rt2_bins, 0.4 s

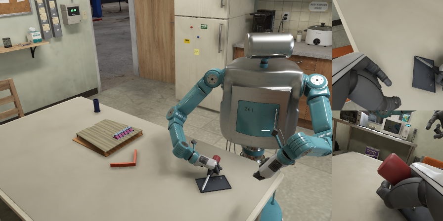R 358 -151 8, -33 41 -85, 38 88 28, 0, tips 35 65 102, 20 39 66, 5 39 65. L 510 35 178, -66 -34 -68, -74 44 50, 14, tips 15 -26 124, 15 -68 125, 7 -44 74. Base. Camera 1509 14 899, -85 -31 -43, -34 94 -3

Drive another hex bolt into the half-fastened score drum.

0 130 128 129 128 128 128 255 128 128 128 128 128 128 128 128 128 128 128 128 128 128 128 217 128 128 128 128 128 128 128 128 128 128 128 128
